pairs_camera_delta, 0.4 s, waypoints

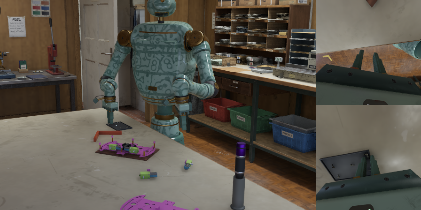R -278 96 2258, 0 97 23, -57 -19 80, 12. L 122 103 1844, 7 97 25, -13 -23 96, 28. Base. Camera 626, 1 -97 -23

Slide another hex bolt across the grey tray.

R: position x=+0 y=+0 z=+0 rotation rx=-0.2 ry=+0.0 rz=+0.0 grip=-2 | L: position x=+0 y=+0 z=+0
